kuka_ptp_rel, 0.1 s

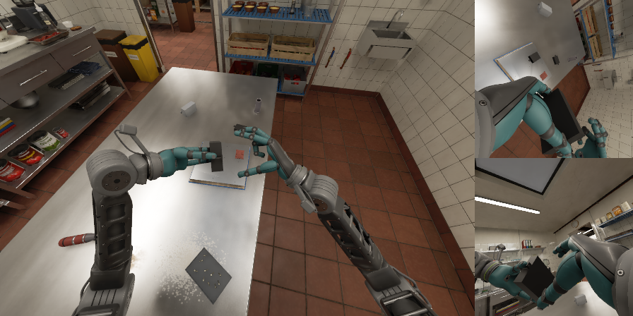R joints 5 32 -13 135 55 -23 31, 476 -69 1139, 35 90 -26, 71 -7 70, 96, tips 15 -9 124, 24 103 125, 6 102 125, -10 40 66. L joints 31 14 -16 120 58 -87 111, 504 9 1124, -4 -99 -10, -69 -4 72, 96, tips 15 13 122, 21 -107 124, 4 -105 125, -13 -105 122. Torso joints 326. Base. Head -11 55. Camera 231 -13 1479, 56 -10 -82, -18 -98 0

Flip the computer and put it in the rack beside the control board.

R: PTP_REL {A1 0.15, A2 0.32, A3 0.22, A4 -0.06, A5 -0.06, A6 -0.21, A7 -0.08}
L: PTP_REL {A1 0.41, A2 0.17, A3 -0.52, A4 -0.69, A5 0.00, A6 0.09, A7 -1.29}
L: GRIP(88.8)
